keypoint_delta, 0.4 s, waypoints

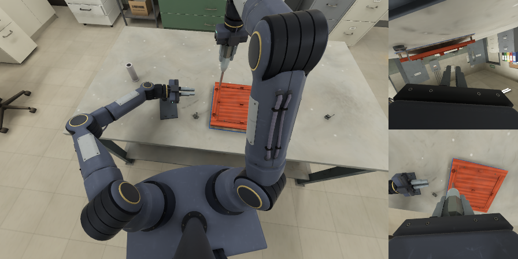R 132 408 543, -1 100 0, 99 0 14, 34. L -10 602 530, 97 18 13, -7 -34 94, 11. Base. Camera 690, 0 89 45, 100 0 0

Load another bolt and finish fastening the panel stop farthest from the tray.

R600500511533500503467500493 L489476501491547490473569506 B500500500
